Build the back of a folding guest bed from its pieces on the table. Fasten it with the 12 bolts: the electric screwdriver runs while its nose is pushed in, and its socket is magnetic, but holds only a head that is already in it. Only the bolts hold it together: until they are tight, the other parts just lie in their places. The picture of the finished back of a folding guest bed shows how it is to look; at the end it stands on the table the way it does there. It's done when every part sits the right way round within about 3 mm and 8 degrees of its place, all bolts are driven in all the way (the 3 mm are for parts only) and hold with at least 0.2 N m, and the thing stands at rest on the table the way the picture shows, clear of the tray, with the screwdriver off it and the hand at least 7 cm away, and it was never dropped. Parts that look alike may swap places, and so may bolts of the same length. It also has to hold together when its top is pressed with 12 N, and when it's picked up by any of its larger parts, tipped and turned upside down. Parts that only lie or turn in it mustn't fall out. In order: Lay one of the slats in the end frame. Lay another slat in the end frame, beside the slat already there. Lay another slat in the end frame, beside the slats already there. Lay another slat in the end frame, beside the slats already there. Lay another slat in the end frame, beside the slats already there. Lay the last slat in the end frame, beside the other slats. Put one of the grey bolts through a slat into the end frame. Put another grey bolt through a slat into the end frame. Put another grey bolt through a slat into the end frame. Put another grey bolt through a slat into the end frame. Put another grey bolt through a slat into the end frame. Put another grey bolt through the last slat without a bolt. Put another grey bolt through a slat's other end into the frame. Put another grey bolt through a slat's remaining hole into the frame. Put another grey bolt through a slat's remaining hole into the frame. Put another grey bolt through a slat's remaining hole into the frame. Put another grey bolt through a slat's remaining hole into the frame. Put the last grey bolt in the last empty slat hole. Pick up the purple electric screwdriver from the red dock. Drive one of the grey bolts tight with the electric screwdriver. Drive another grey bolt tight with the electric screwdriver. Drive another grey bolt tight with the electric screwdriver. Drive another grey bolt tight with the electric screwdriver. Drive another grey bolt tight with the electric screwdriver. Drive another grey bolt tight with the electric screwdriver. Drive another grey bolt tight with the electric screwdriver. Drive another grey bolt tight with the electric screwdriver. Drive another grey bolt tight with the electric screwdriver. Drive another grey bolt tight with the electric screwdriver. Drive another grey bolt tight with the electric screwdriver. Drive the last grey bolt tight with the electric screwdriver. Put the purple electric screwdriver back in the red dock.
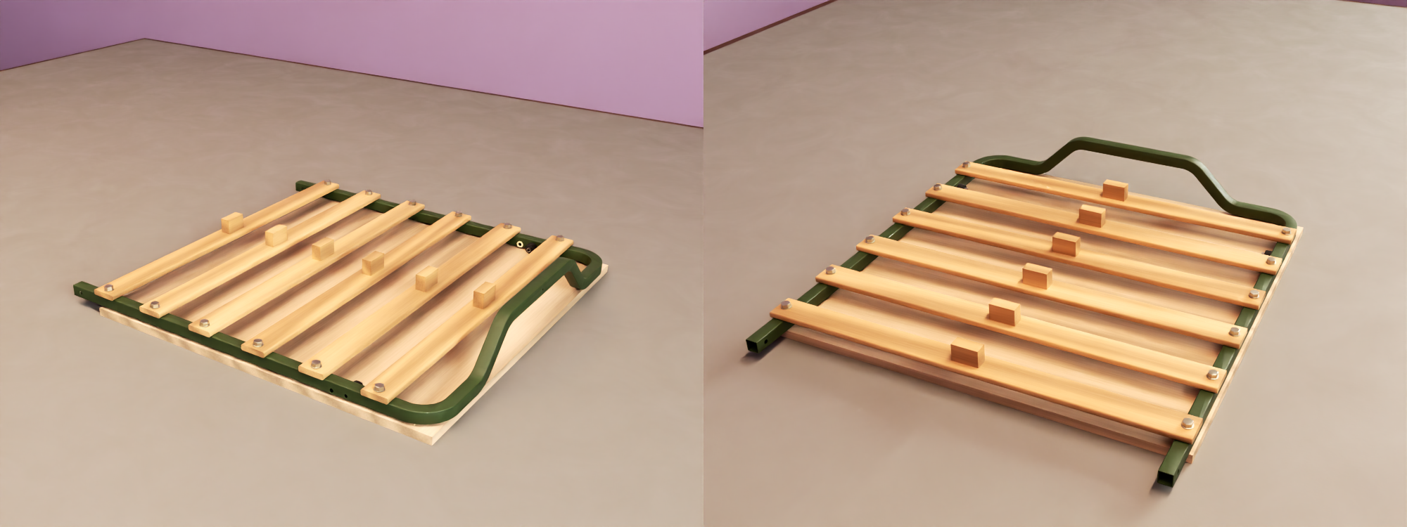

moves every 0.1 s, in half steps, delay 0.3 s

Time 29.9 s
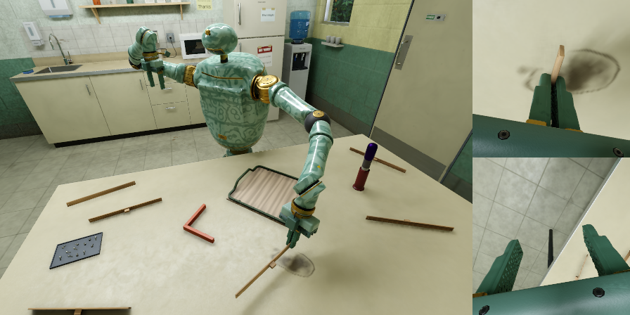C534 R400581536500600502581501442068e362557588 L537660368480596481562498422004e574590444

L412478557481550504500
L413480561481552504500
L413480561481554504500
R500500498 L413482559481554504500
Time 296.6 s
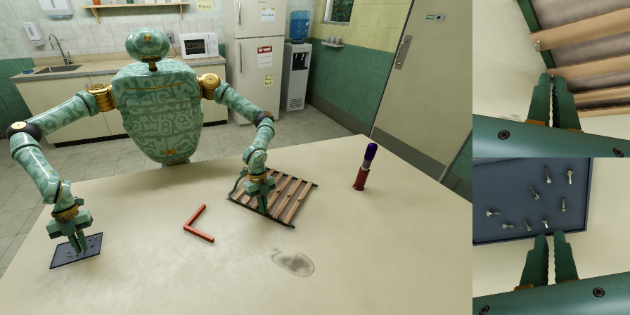C534 R366667367513595472590501544008e311588430 L522666407515594470590500544006e529611494

hold
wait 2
Le484528504
hold
hold
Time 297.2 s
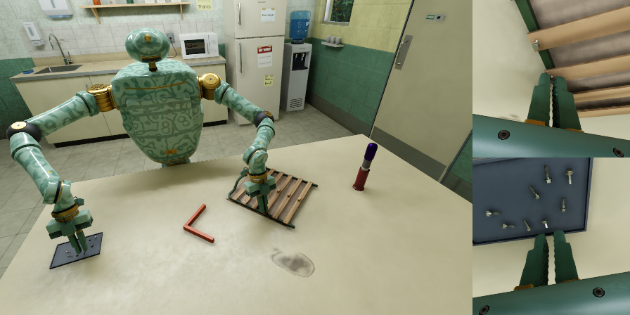C534 R366667367513595472590501544008e311588430 L522666407515594470590500544006e529611494

L500500500500500500500
L500500502
L498502502
L497502503
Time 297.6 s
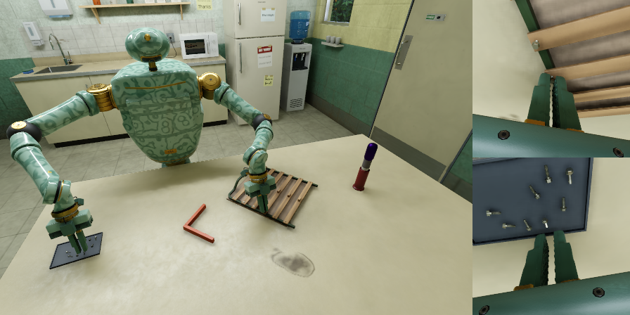C534 R366667367513595472590501544008e311588430 L522666407515594470590500544005e527615494

hold
L497500503
hold
L498502502
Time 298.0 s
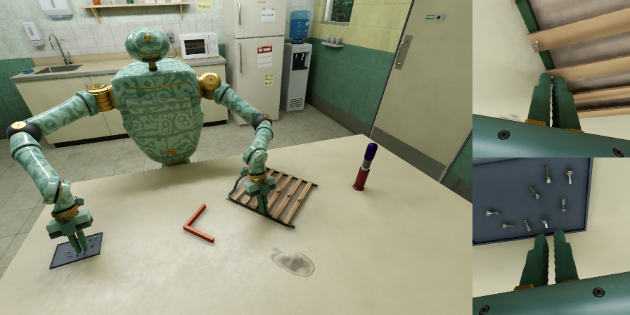C534 R366667367513595472590501544008e311588430 L522666407515594470590500544005e527615495

L498502502
hold
hold
hold
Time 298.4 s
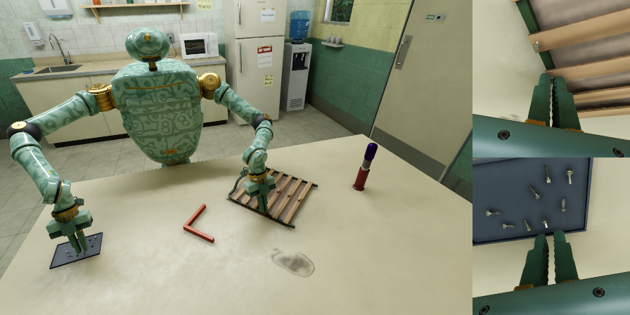C534 R366667367513595472590501544008e311588430 L522666407515594470590500544005e527615495

hold
hold
hold
hold
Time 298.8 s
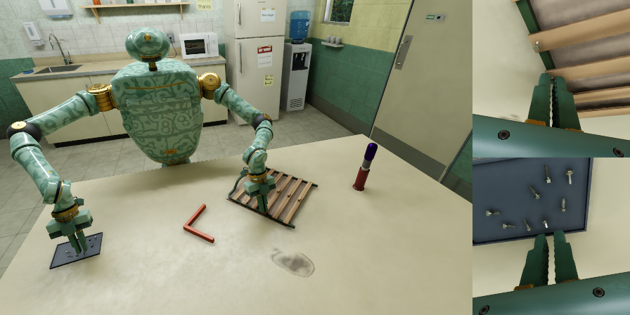C534 R366667367513595472590501544008e311588430 L522666407515594470590500544005e527615495

hold
hold
hold
hold
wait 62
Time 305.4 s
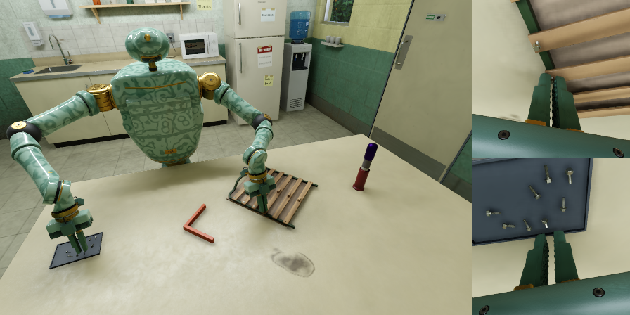C534 R366667367513595472590501544008e311588430 L522666407515594470590500544005e527615495

L498502502500500500508
hold
L500500500502500502514
L500500500502500502510
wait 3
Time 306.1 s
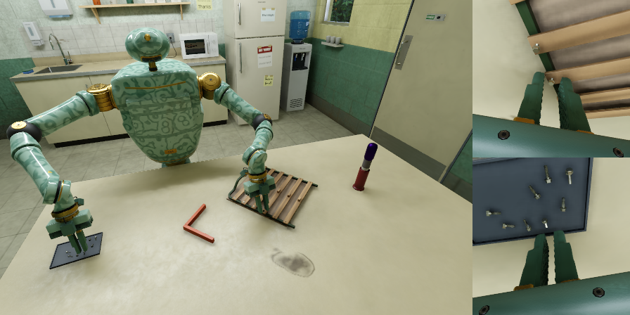C534 R366667367513595472590501544008e311588430 L522666407514595471590500544018e527615494

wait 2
R498504500500502500500 L500496500
R497510497500506500500 L500492500
R497514497500508500500 L500476502
R496514499 L502456502
R498512498500502498500 L502450502
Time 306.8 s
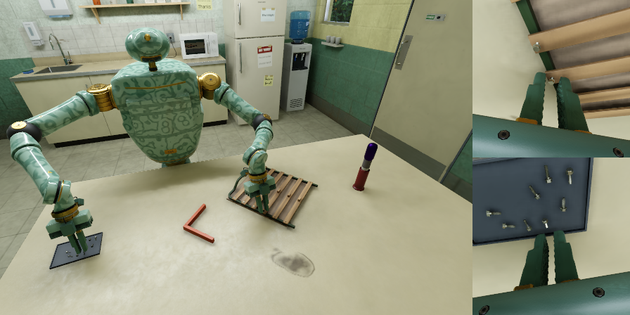C534 R366668367512595472590501543008e311588430 L522666407514595471590500544015e527614494

R500510500 L500458502
R500506500 L500474500
R498502500 L500490500
hold
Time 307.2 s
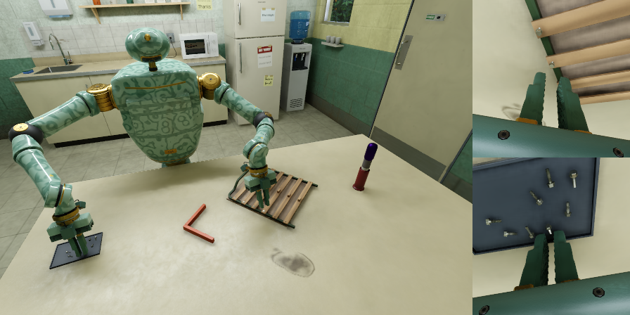C534 R365671366512595471592500540008e312590430 L522657407514594471590500544015e529611494

hold
hold
R500500500500500500497
hold
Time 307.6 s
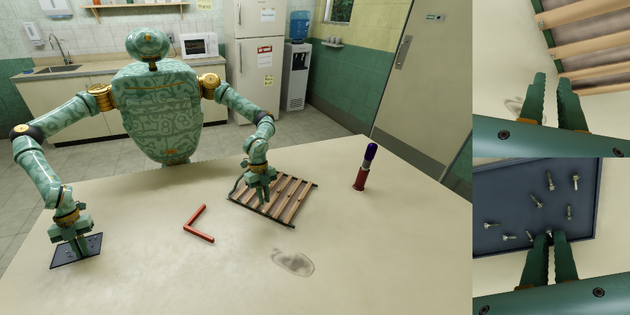C534 R365672366512595471592500540008e312590430 L522655407514595471590500544015e529610494

R500498502500500500497
hold
R500498500
R500500500498500500508
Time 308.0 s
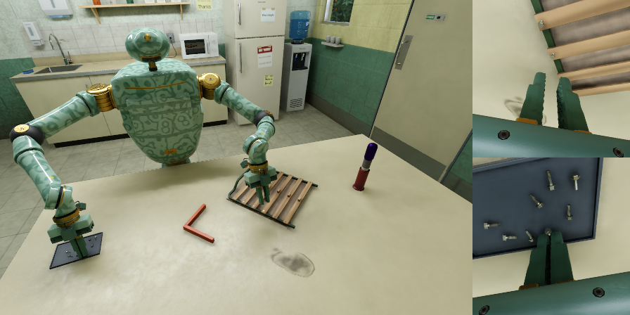C534 R365672366512595471592500540002e312590430 L522655407514595471590500544015e529610494

hold
hold
hold
hold
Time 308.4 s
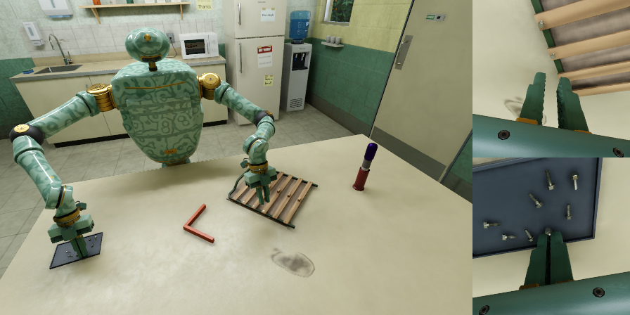C534 R365672366512595471592501540002e312590430 L522655407514595471590500544015e529610494

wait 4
R500496500 L498496500
R500488500 L496488501498502500500
R502480502504504499500 L484480500498508500500
R516470509512510497500 L460474497496524501500
R534468515521518493500 L435474492496538501500
R558476528534530488500 L413478487494550501500
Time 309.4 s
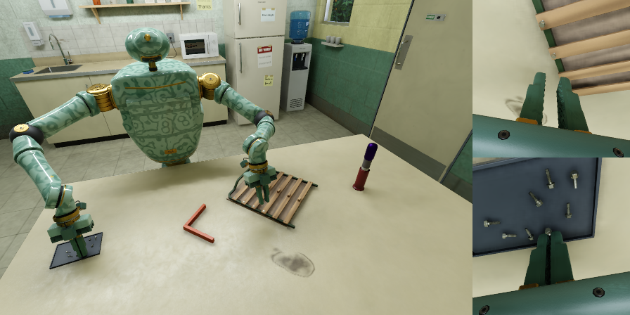C534 R365670366512595471592501539002e312589430 L522654407514594470590500543015e529610494

R579486539545542483500 L400482484493558504500
R592488545553548480500 L394484485493562504500
R597486548555548479500 L391482488493562504500
R597486550555548479500 L388484487493562504500e468520468
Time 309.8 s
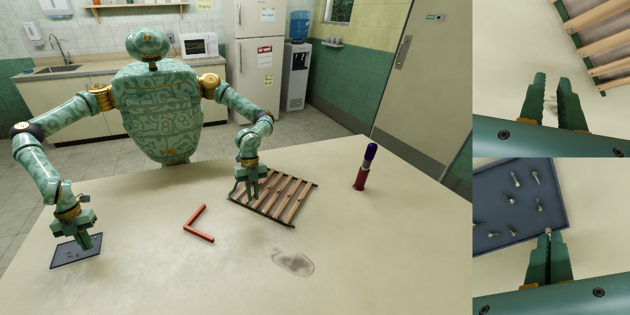C534 R375664371515598488597488520002e320588425 L506648405502593464599502512015e528611491

R597488548554550477500 L390488484493562504500
R597488546554550477500 L392486484493560504500
R594484544553550480500 L392482484491560504500
R594482542553550480500 L392484486491562504500
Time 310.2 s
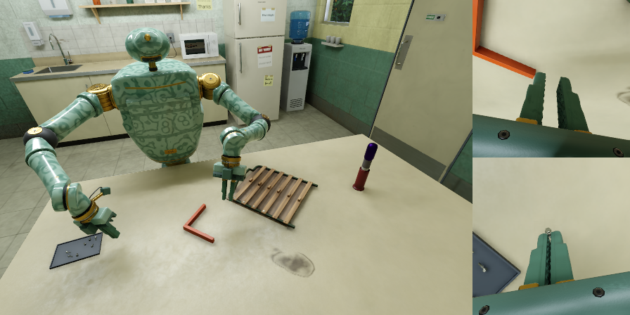C534 R397662381532593520593473475002e333593422 L482645402482591463593504465015e521614484

R595480538554550477500 L395486489493560504500
R596482535552550478500 L402492492493556504500
R588484533547546481500 L417500494492546502500
R567486526537536483500 L438516498496530501500
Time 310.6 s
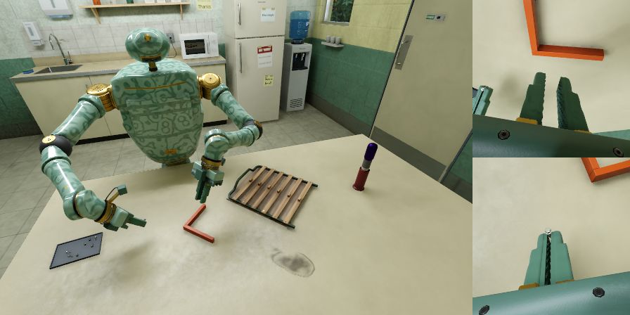C534 R419658390557573538571480432002e341602423 L458642398464588470567503426015e510615474

R542490515524524488500 L458528497498514500500
R520496506 L477526497498504500500
R507498503502502498500 L491516498
R500498502
